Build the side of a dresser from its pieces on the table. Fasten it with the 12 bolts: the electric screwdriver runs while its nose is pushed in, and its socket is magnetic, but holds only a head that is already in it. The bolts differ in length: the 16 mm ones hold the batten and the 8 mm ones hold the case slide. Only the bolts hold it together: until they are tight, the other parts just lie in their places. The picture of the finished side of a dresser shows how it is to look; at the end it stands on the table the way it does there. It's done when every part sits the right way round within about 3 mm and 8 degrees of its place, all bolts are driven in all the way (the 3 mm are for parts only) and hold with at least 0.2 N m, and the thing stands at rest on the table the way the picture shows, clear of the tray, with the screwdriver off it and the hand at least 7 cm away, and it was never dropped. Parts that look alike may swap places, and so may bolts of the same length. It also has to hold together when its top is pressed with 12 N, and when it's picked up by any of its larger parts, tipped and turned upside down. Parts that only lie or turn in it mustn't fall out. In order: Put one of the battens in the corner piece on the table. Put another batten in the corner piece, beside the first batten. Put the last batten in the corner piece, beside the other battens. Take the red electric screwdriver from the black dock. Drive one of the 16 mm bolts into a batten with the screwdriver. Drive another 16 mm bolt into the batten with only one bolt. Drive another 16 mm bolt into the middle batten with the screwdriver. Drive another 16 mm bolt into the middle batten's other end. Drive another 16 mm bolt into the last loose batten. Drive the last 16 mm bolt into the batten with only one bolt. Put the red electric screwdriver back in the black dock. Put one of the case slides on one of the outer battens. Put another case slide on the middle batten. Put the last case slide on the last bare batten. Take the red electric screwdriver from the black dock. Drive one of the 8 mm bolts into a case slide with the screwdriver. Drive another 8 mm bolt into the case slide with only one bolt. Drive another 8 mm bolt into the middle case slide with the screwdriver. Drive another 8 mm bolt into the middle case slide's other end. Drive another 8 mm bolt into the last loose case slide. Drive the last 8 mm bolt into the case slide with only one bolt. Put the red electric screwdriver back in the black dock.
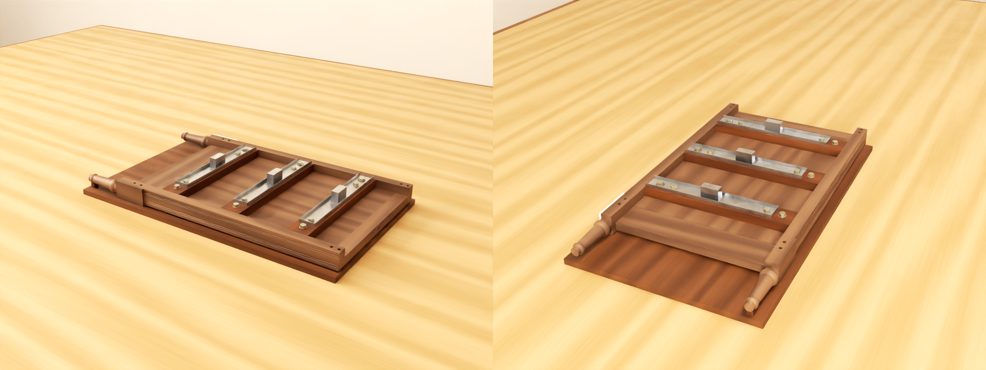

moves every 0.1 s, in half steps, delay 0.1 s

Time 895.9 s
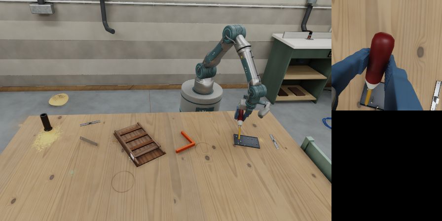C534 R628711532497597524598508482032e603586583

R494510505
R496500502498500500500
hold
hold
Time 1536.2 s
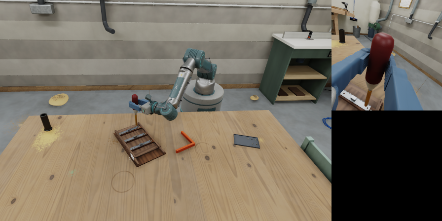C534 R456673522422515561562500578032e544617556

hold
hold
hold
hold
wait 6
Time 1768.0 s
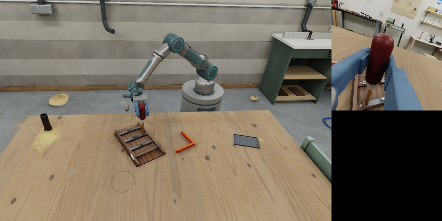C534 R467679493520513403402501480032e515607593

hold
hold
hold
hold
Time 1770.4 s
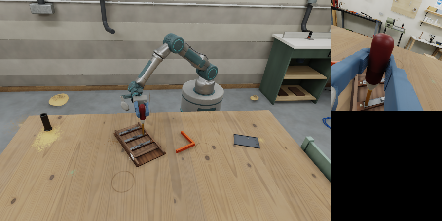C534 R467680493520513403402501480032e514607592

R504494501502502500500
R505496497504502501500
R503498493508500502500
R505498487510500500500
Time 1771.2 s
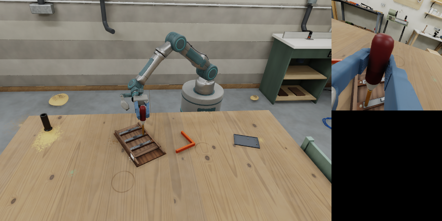C534 R468680487519526405402500480032e519604591

R507504477518500502500
R506504479518502504500
R506502481516502503500
R507502483514502503500
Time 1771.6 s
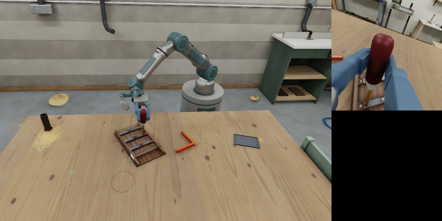C534 R469681483519538409402501480032e521603589

R505500485512500502500
R506498489510500502500
R504496491508500502500
R504490493506502501500
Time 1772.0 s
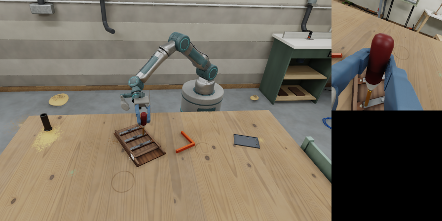C534 R470683479517548414402500481032e523603586

R503482495506500501500
R503478496504500501500
R502484500
hold
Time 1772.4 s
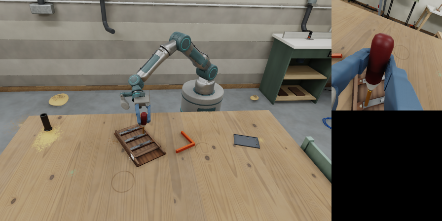C534 R470681478517551415402500481032e524602586

hold
R502496502
hold
hold
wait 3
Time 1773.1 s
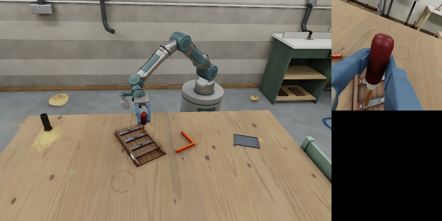C534 R470681478517551415402501481032e524602586

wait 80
R504494503
R504486503502500500500
R504478501504498501500
R516474503504496501500
R534476505500492500500
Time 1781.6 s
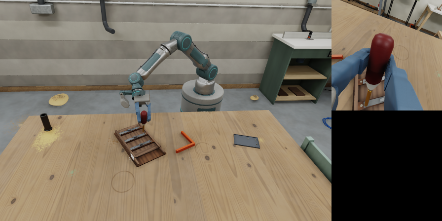C534 R471678477518553417402501480032e525601586

R555474509496488497500
R571476512495482495500
R589480514495478495500
R602482512495478495500
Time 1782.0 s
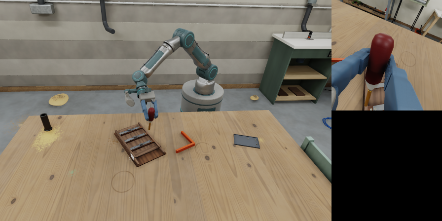C534 R485674479528549418405502469032e530596588

R609482513494478494500
R608482512494478493500
R609484514494478493500
R611486517494480493500
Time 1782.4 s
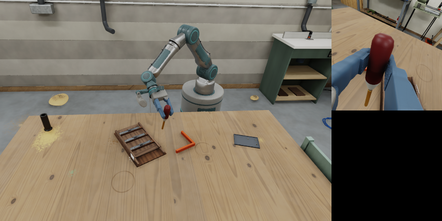C534 R508671481542544421411504455032e537591589

R612488518495480493500
R612490515494480494500
R613492512494482494500
R615490513494482494500
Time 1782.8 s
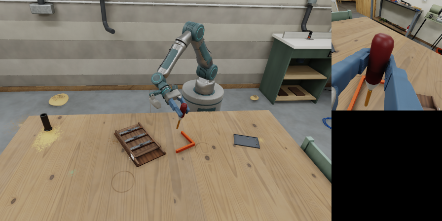C534 R531670484554539425418505444032e545586590

R613490515494482494500
R612490516495484494500
R609492515495484494500
R610492513494484495500
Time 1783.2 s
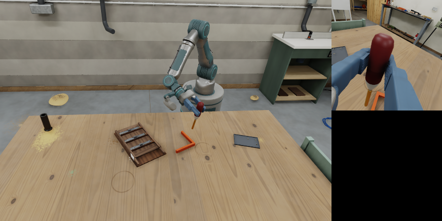C534 R555669486563534430425506435032e553583590

R608494512494484495500
R607496512494486495500
R606496512494486495500
R606496515494486494500
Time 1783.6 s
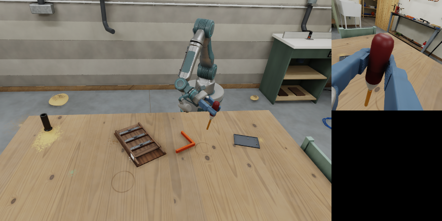C534 R574669488570529435431505428032e558582589

R606498515494486494500
R606502514495486494500
R604504512493488495500
R604504512493488495500
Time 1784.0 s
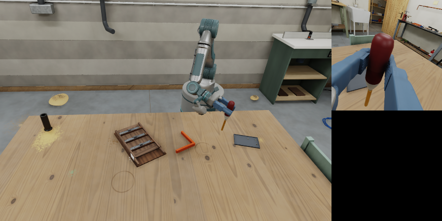C534 R599670491578523441439504421032e567582586

R604506515495488497500
R605510516495488496500
R602514515494488495500
R597518513494488495500
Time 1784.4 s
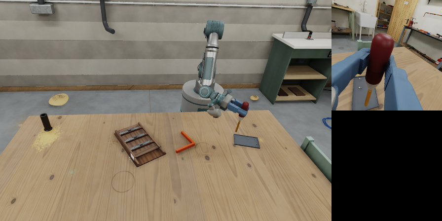C534 R621672493583518447446502416032e575583582

R581522511495488496500
R563524510495490496500
R539526507
R524526505499498498500
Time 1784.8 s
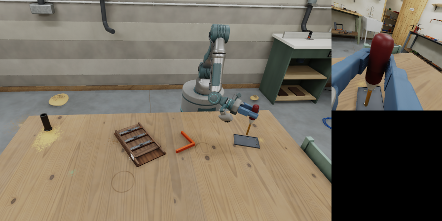C534 R634678495587514452451501413032e580587575

R512518505
hold
hold
hold
hold
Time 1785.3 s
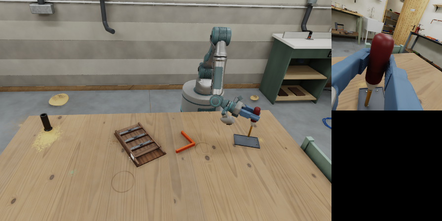C534 R636680495587514452452501412032e581589573

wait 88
R501498502
R502504499
R503510498
R503510501
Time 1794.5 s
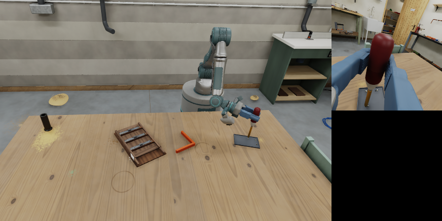C534 R636682494587514452452501412032e581590572

R502508503
R500506504
R501504502
hold
